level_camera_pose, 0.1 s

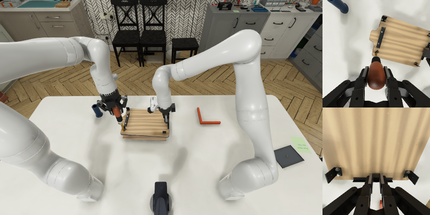R 32 714 497, 10 100 0, -4 0 100, 15. L -216 552 434, 1 100 0, 97 -1 23, 34. Camera 1581, 0 77 63, 100 0 0
R508679374510600500496500600015 L446638358501600500597499523034

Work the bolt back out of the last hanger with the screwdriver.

R509679374511599500496500600014 L445637358500600500597500523000
